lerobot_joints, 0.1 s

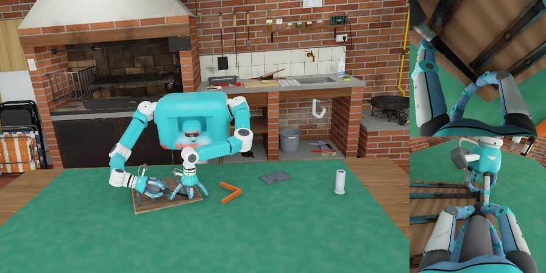R joints 51 29 -32 60 113 -78 42, 537 -89 825, -14 91 -38, 85 -8 -52, 22, tips 0 -17 123, 16 0 122, 0 19 122, -19 0 123. L joints 74 22 -65 72 -108 84 -96, 519 38 774, 3 -9 -100, -93 -38 1, 0, tips 0 5 111, 87 0 115, 0 -6 111, -86 0 116. Torso joints 361. Base. Camera 1813 335 1543, -93 -14 -33, -13 99 -7
{"right_j1.pos": 50.6, "right_j2.pos": 28.8, "right_j3.pos": -31.7, "right_j4.pos": 60.5, "right_j5.pos": 112.9, "right_j6.pos": -77.7, "right_j7.pos": 42.1, "right_grip.pos": 18, "right_thumb_x.pos": 0.0, "right_thumb_y.pos": -16.7, "right_thumb_z.pos": 122.6, "right_index_x.pos": 16.4, "right_index_y.pos": 0.0, "right_index_z.pos": 122.5, "right_middle_x.pos": 0.0, "right_middle_y.pos": 19.1, "right_middle_z.pos": 122.3, "right_ring_x.pos": -18.9, "right_ring_y.pos": 0.0, "right_ring_z.pos": 123.0, "left_j1.pos": 73.7, "left_j2.pos": 21.6, "left_j3.pos": -65.3, "left_j4.pos": 72.2, "left_j5.pos": -107.7, "left_j6.pos": 83.9, "left_j7.pos": -95.8, "left_grip.pos": 0, "left_thumb_x.pos": 0.0, "left_thumb_y.pos": 5.3, "left_thumb_z.pos": 110.8, "left_index_x.pos": 86.9, "left_index_y.pos": 0.0, "left_index_z.pos": 115.5, "left_middle_x.pos": 0.0, "left_middle_y.pos": -6.1, "left_middle_z.pos": 110.8, "left_ring_x.pos": -85.9, "left_ring_y.pos": 0.0, "left_ring_z.pos": 115.9, "t1.pos": 361.3, "forward.pos": 0.0, "left.pos": 0.0, "turn_left.pos": 0.0}

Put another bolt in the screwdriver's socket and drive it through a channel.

{"right_j1.pos": 50.9, "right_j2.pos": 29.1, "right_j3.pos": -31.1, "right_j4.pos": 59.9, "right_j5.pos": 112.7, "right_j6.pos": -78.6, "right_j7.pos": 38.6, "right_grip.pos": 6, "right_thumb_x.pos": 1.0, "right_thumb_y.pos": 4.3, "right_thumb_z.pos": 110.1, "right_index_x.pos": -13.5, "right_index_y.pos": -3.0, "right_index_z.pos": 101.6, "right_middle_x.pos": 7.0, "right_middle_y.pos": -9.6, "right_middle_z.pos": 104.5, "right_ring_x.pos": 8.2, "right_ring_y.pos": -2.0, "right_ring_z.pos": 106.8, "left_j1.pos": 73.7, "left_j2.pos": 21.5, "left_j3.pos": -65.3, "left_j4.pos": 72.0, "left_j5.pos": -107.7, "left_j6.pos": 83.8, "left_j7.pos": -95.8, "left_grip.pos": 0, "left_thumb_x.pos": 0.0, "left_thumb_y.pos": 4.2, "left_thumb_z.pos": 110.5, "left_index_x.pos": 86.6, "left_index_y.pos": 0.0, "left_index_z.pos": 115.7, "left_middle_x.pos": 0.0, "left_middle_y.pos": -2.0, "left_middle_z.pos": 107.8, "left_ring_x.pos": -86.0, "left_ring_y.pos": 0.0, "left_ring_z.pos": 115.8, "t1.pos": 361.3, "forward.pos": -0.2, "left.pos": 0.1, "turn_left.pos": 0.0}
